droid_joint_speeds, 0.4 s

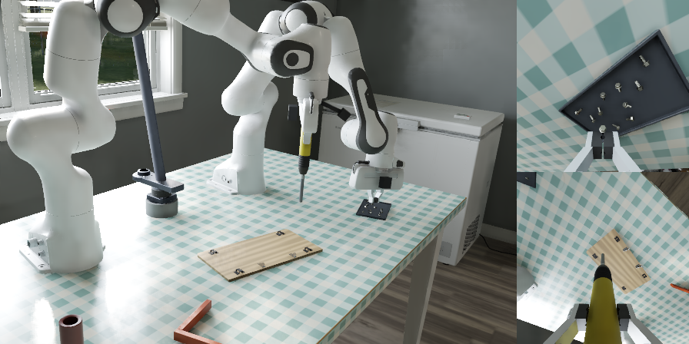R joints 0 16 55 109 -15 62 27, 436 104 310, 0 0 -100, 56 -83 0, 30. L joints -4 21 -8 142 41 20 -78, 501 472 47, 7 -17 -98, 46 88 -12, 2. Camera 1085 -1031 635, -55 78 -31, 81 59 5

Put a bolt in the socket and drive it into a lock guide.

[0.00, 0.00, 0.00, 0.00, 0.00, 0.00, 0.00, 1.00, -0.05, -0.13, 0.17, 0.10, 0.51, 0.11, 0.28, 1.00]
